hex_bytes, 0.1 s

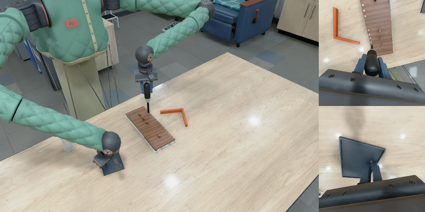R -273 915 676, -30 93 22, -60 0 -80, 7. L -82 758 1013, 0 100 -1, -99 0 -14, 32. Base. Camera 1693, -2 65 76, 100 2 0

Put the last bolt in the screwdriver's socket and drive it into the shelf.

800800800800800800FF4800800800800800800FFF800800800
